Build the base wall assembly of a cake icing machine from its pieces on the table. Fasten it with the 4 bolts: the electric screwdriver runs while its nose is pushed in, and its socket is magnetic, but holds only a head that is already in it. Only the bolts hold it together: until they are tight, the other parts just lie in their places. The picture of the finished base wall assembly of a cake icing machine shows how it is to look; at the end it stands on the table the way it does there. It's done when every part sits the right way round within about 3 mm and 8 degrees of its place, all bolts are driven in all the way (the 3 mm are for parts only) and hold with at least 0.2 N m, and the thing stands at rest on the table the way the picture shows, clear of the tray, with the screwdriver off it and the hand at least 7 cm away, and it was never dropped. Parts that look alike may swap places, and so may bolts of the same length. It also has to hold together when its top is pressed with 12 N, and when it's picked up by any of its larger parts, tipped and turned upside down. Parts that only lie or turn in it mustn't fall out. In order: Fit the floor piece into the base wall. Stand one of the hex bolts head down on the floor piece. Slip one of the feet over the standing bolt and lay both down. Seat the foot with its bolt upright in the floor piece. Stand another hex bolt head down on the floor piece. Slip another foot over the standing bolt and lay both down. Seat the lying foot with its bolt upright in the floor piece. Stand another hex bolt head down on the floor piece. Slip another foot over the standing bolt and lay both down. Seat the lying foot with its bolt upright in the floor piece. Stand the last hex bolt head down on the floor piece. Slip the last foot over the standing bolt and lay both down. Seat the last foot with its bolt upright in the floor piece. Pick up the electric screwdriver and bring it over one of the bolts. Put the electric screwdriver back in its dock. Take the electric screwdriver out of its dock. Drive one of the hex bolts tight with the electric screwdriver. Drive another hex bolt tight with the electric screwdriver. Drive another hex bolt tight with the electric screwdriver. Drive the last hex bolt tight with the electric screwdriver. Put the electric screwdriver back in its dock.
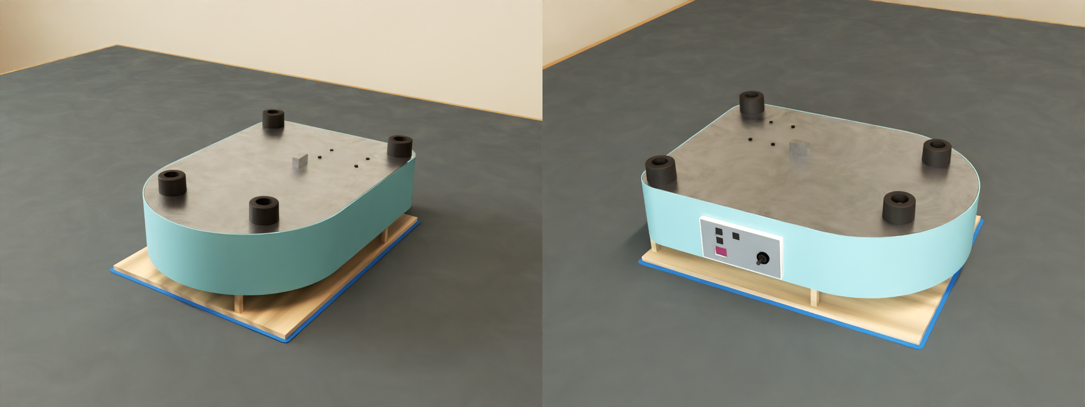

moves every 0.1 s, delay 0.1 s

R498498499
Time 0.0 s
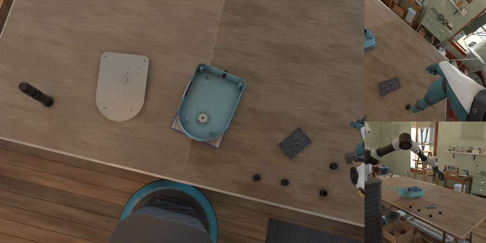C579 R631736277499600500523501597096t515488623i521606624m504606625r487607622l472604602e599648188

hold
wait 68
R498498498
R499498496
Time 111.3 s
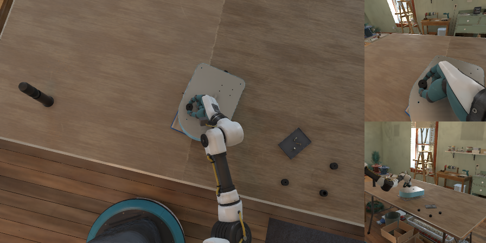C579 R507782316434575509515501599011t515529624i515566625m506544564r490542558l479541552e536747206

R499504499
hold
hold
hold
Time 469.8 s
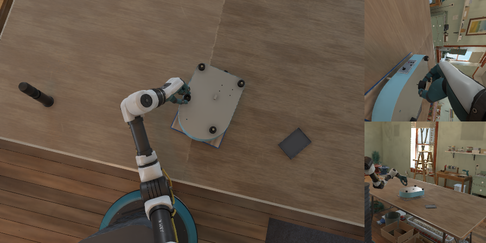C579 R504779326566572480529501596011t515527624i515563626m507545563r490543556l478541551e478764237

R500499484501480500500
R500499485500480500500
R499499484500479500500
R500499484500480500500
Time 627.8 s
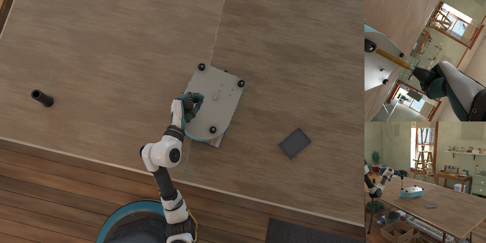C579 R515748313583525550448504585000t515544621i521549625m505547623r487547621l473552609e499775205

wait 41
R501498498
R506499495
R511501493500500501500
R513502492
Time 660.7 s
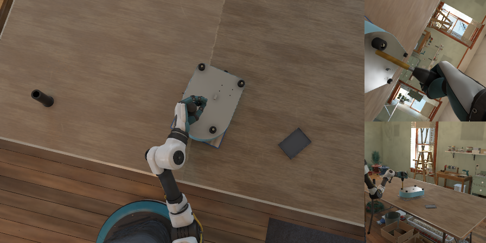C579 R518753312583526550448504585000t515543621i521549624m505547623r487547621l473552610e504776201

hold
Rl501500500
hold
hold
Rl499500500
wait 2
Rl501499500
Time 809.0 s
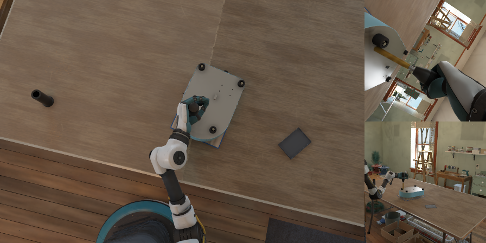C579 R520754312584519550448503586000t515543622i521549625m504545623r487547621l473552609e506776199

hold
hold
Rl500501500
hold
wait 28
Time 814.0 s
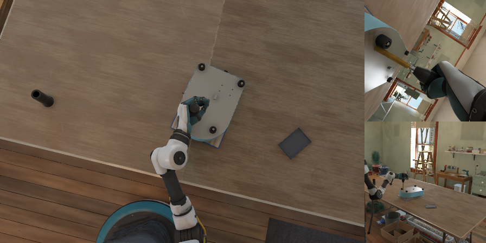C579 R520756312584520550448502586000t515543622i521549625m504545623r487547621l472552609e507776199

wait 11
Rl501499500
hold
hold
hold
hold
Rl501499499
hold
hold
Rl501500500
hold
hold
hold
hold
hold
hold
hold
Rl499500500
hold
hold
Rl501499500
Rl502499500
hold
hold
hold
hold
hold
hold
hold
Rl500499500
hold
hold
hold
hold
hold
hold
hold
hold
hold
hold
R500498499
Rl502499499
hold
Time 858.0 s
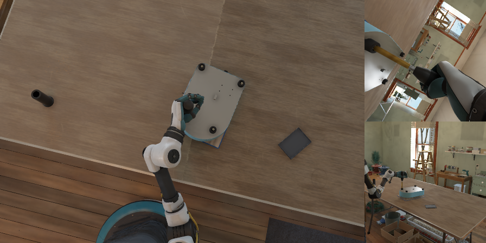C579 R515751314584520550448502586000t515543622i521549625m504545623r487547621l473553609e500776202

hold
hold
R500498498
hold
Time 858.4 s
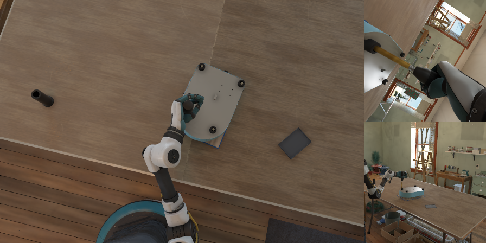C579 R515752313584520550448502586000t515543622i521549625m504545623r487547621l473553609e500776202

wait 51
R499498499
R499499499
R499500499
R499501498
R499502498
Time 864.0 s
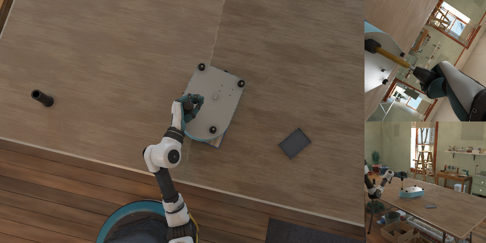C579 R515752313584520550448502586000t515543622i521549625m504545623r487547621l473553609e500776201

R499504499l501500500
hold
R500503499500500500500
hold
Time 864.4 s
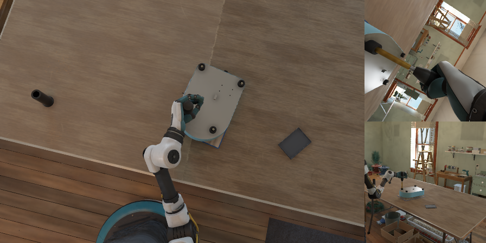C579 R515752313584520550448501586000t515543622i521549625m504545623r487547621l473553609e500776201

hold
R499502499
hold
hold
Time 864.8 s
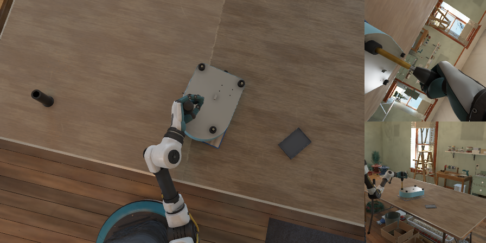C579 R515753313584520551448501585000t515543622i521549625m504545623r487547621l473553609e500776201

hold
hold
hold
hold
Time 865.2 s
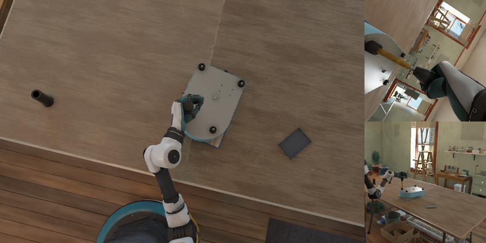C579 R515753313584521551448501585000t515543622i521549625m504545623r487547621l473553609e500776201

hold
hold
R499503499
R499505498
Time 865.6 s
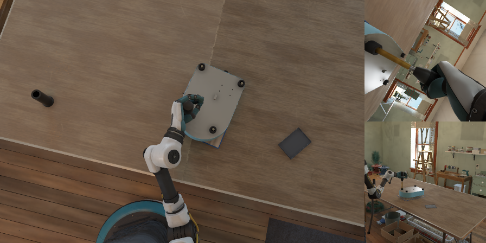C579 R515753313584520551448501585000t515543622i521549625m504545623r487547621l473553609e500776201

R499506498
Rl499500500
hold
Rl500499500
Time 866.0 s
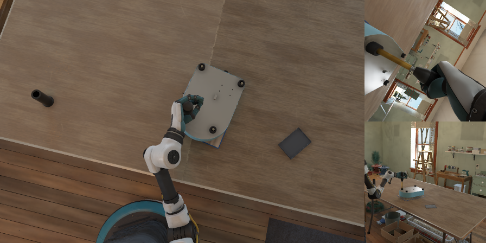C579 R515753313584520551448501585000t515543622i521549625m504545623r487547621l472553609e500777201

R500504500
Rl502499500
hold
hold
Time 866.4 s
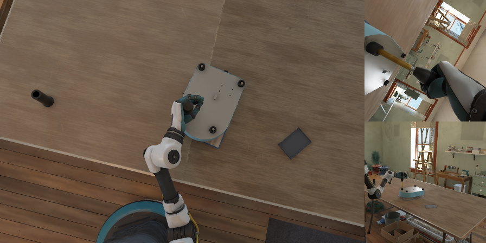C579 R515754313584521551448501585000t515543622i521549625m504545623r487547621l472553609e500777201

hold
Rl500499499
R500504499
hold
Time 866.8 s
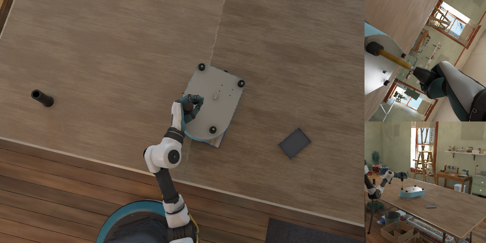C579 R515754313584521551448501585000t515543622i521549625m504545623r487547621l473553609e500777201

hold
R499504499l501501500
hold
hold
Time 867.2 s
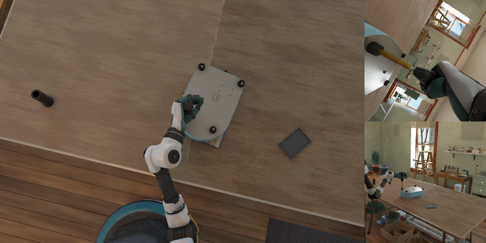C579 R515754313584521551448501585000t515543622i521549625m504545623r487547621l473553608e500777201

hold
Rl500501500
hold
R500504499
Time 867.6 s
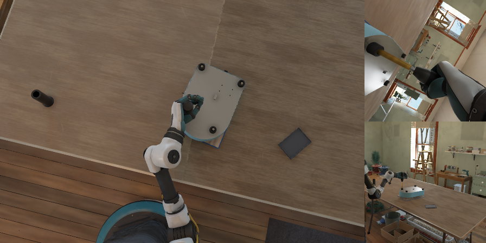C579 R515754313584521551448501585000t515543622i521549625m504545623r487547621l473554608e500777201

hold
hold
R499504498
hold
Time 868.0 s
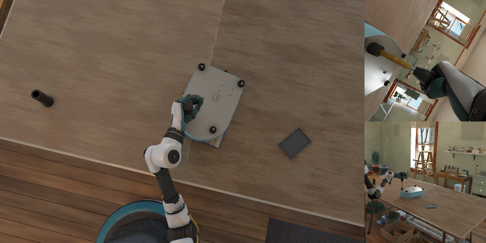C579 R515754313584521551448501585000t515543622i521549625m504545623r487547621l473554608e500777201

hold
R500504500
hold
hold
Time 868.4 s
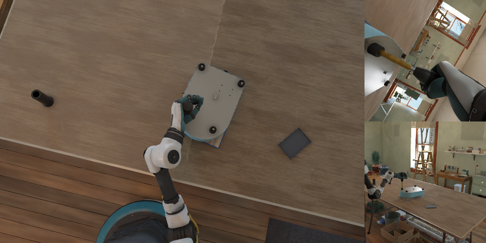C579 R515754313584521551448501585000t515543622i521549625m504545623r487547621l473554608e500777200

hold
R500503498
hold
hold
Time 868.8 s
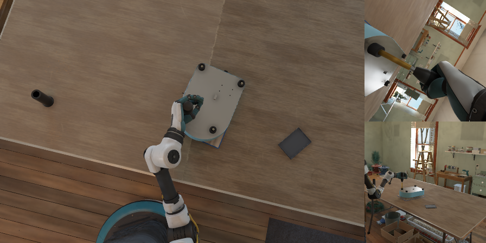C579 R515754313584521551448501585000t515543622i521549625m504545623r487547621l473554608e500777200

hold
hold
hold
hold
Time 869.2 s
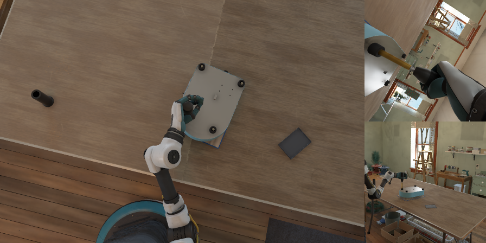C579 R515755313584521551448501585000t515543622i521549625m504545623r487547621l473554608e500777200

R500503499t510519492
hold
hold
hold
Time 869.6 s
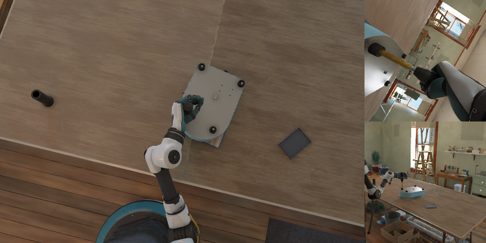C579 R515755313584521551448501585000t515543622i521549625m504545623r487547621l472555609e501777200

hold
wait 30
R499499499
R500494498
R500489498
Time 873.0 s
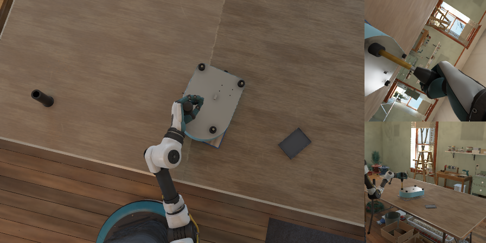C579 R515755313584521551448501585000t515543622i521549625m504545623r487547621l472555609e500777200

R500486498
R499482498
R498484498
R498488499
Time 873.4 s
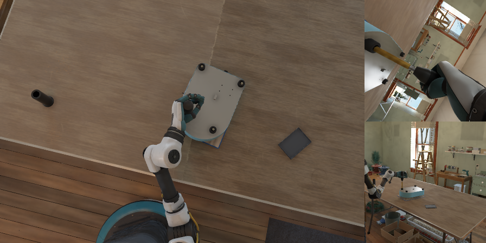C579 R515751313584520551448502586000t516543622i521549625m504545623r487547621l473555609e500776202

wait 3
Rl500501500
hold
Rt509518492
Rl501500500
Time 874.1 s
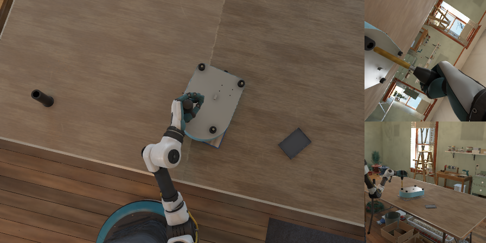C579 R515748313584520550448502586000t516543622i521549625m504545623r487547621l472556609e500776203

hold
Rt509518493
hold
hold
Rm500497498
Rt509519492
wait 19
Rl500501500
hold
hold
hold
Rt509518493
hold
hold
hold
hold
R499496498
R500489498
R504482497500501501500
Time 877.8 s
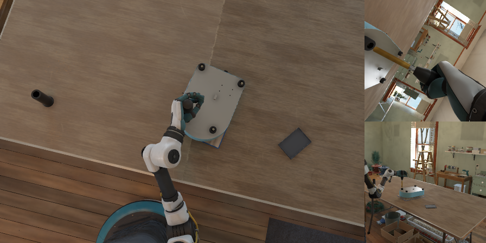C579 R515748313584520550448502586000t516543622i521549625m504545622r487547621l473557609e500776203

R517484490500505501500
R531491482500509501500
R541497478500512501500
R544499477500513501500
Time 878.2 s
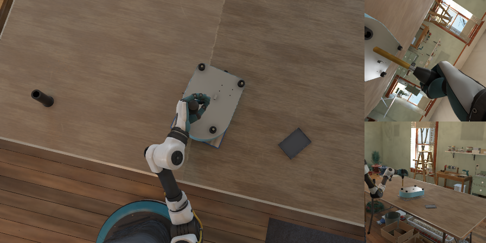C579 R521744310587520545453501588000t516543622i521549625m504545622r487547621l473557609e506774204

R543500478500513501500
R538500480500511501500
R524505487500508501500
R510510494
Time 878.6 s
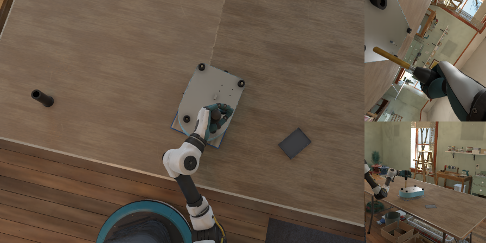C579 R537745302592521532467501594000t516543622i521549625m504545622r487547621l473557609e524770199

R501508498
hold
hold
hold
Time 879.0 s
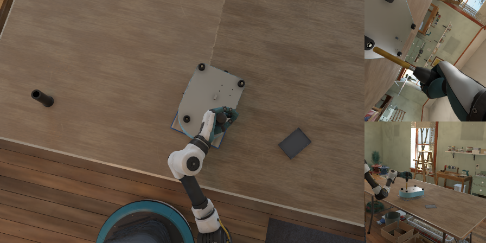C579 R542748300594521527472500596000t516543622i521549625m504545622r487547621l473557609e526770197

hold
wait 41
R501499501
R505501506
R508503509
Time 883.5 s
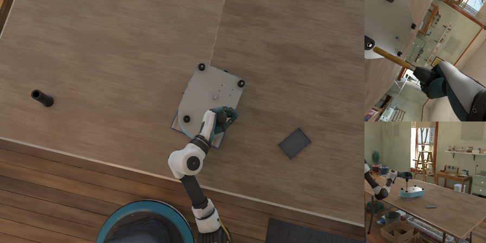C579 R543748300594521527472500596000t516543622i521549625m504545622r487547621l473557609e526770197

R508504509
R505507506
R502509503
R499509500
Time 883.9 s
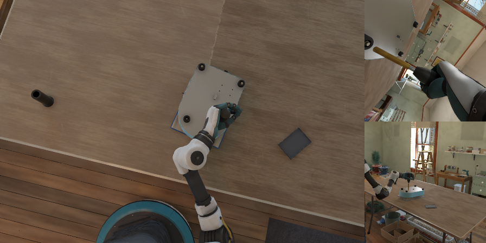C579 R546752304594521527472500596000t516543622i521549625m504545622r487547621l473557609e528768198

R498507498
R497504498
R497500497
hold
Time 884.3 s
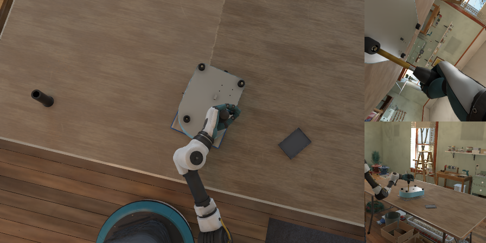C579 R545755304594521527472500596000t516543622i521549625m504545622r487547621l473557609e527769197

hold
hold
hold
hold
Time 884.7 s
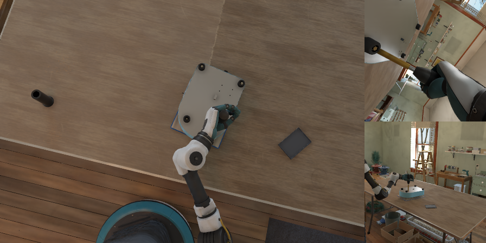C579 R545755303594521527472500596000t516543622i521549625m504545622r487547621l473557609e527770197

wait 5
R499498499
hold
hold
hold
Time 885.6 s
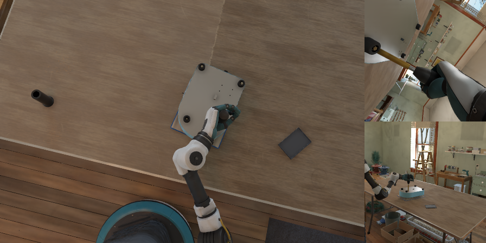C579 R545755303594521527472500596000t516543622i521549625m504545622r487547621l473558609e527770197

Rl501501500
hold
hold
Ri497477487
hold
hold
Ri497477487
hold
hold
Rl500501500
Rt509519492
hold
hold
hold
hold
hold
hold
hold
hold
hold
hold
hold
hold
hold
hold
hold
hold
hold
hold
Rl501500500
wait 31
Rl500500501
hold
hold
Rl501498499
Rl501497499
hold
Rl501500500
hold
R499496499
R500495500
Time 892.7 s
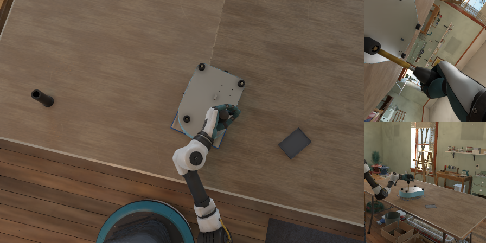C579 R545755303594521527472500596000t515543622i521549625m504545622r487547621l473558609e527770197

R501491500
R500487500
R498484498
R495486496501500500500l499500500
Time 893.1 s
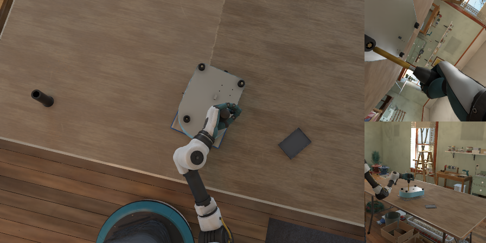C579 R545752304594521527472500596000t515543622i521549625m504545622r487547621l473558609e527769198

R492490493
R490494490
R490497489l501499500
R493500491l502499500
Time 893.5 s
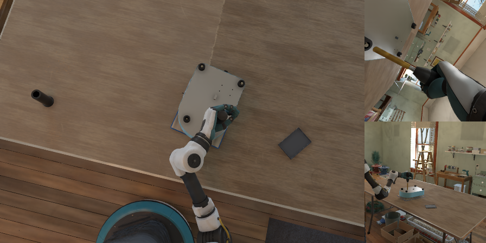C579 R543749301594521528472500596000t515543622i521549625m504545622r487547621l472558609e526769198

R495501495
R497502497
R498501499
hold
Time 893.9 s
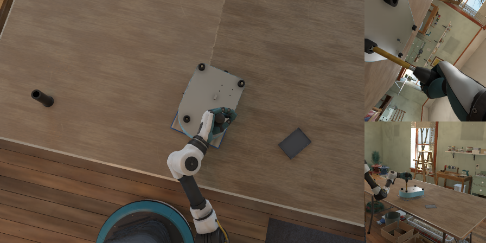C579 R541751300594521528472500596000t515543622i521549625m504545622r487547621l473557609e525771196

R499498499
hold
hold
hold
hold
hold
hold
hold
Rl500499500
hold
hold
hold
Rl501499500
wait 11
Rl501499500
hold
hold
hold
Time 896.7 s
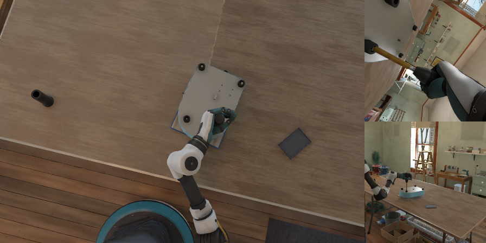C579 R541751300594521528472500596000t515543622i521549625m504545622r487547621l473556609e524771196

Rl501499499
hold
hold
Rl500501500
hold
hold
hold
hold
hold
hold
Rl501500500
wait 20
R499497498
R500497498
R500497497
hold
hold
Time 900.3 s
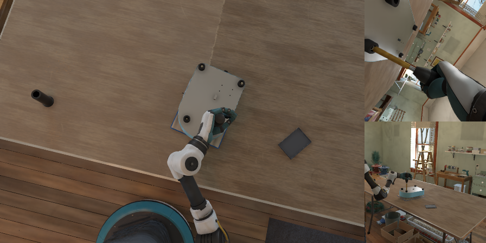C579 R541751299594521528472500596000t515543622i521549625m504545622r487547621l473557609e525771196

hold
hold
hold
hold
Rl499500500
hold
hold
Rl501499500
Rl502499500
hold
hold
hold
hold
hold
hold
hold
hold
hold
hold
hold
Rl500499500
hold
hold
hold
hold
hold
hold
Rl501499500
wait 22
Rl501499500
hold
hold
Rl501499499
hold
hold
Rl501501500
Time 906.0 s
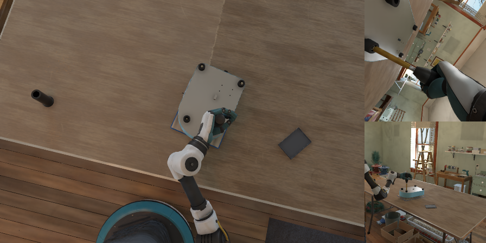C579 R541751299594521528472500596000t515543622i521549625m504545622r487547621l473556609e525771196

hold
Rl500501500
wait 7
R500498498
hold
hold
hold
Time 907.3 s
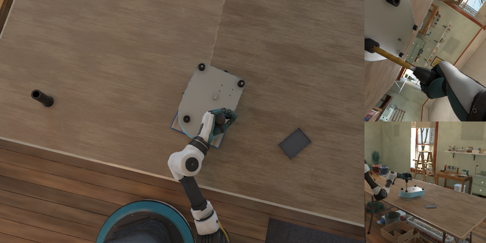C579 R542751299594521527472500596000t515543622i521549625m504545622r487547621l473557609e525771195

hold
hold
hold
hold
hold
hold
hold
Rl501500500
hold
hold
hold
hold
hold
hold
hold
hold
hold
Rt510519492
hold
hold
hold
hold
hold
Rl500501500
hold
hold
hold
hold
hold
hold
hold
hold
hold
hold
hold
hold
Rl501500500
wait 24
R498495499
R498491499
R498489499
R499489499
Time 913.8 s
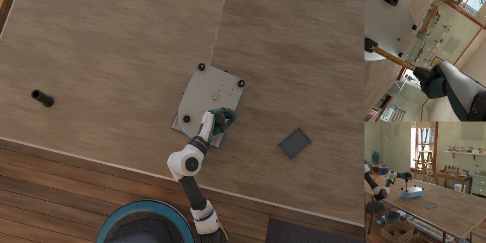C579 R541750299594521527472500596000t515543622i521549625m504545622r487547621l473558609e525771196

hold
hold
hold
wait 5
R499498498e500493495
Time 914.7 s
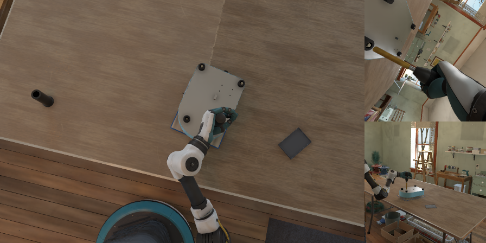C579 R541748299594521528472500596000t515543622i521549625m504545622r487547621l473558609e525770197

Re499489493
Re498485491
R499500499e497486492
Re497484492
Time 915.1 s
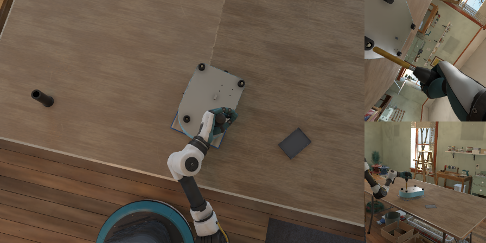C579 R541748299594521527472500596000t515543622i521549625m504545622r487547621l473558609e524767195

R499499499e497483491
Re497481491
Re497480491
Re497479492
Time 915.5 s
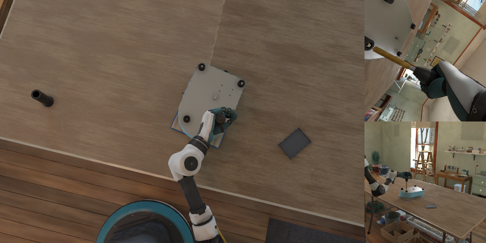C579 R541748299594520527472500596000t515543622i521549625m504545622r487547621l473558609e522761191

Rl500500501e497479492
Re497478493
Rl500499500e497479494
R499498499l501497499e498481495
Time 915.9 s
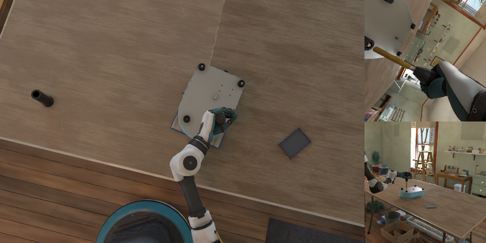C579 R541748299594520527472500596000t516543622i521549625m504545622r487547621l472558610e520753188

Re498483496
Rl501499500e499485497
Re499487498
R499498499
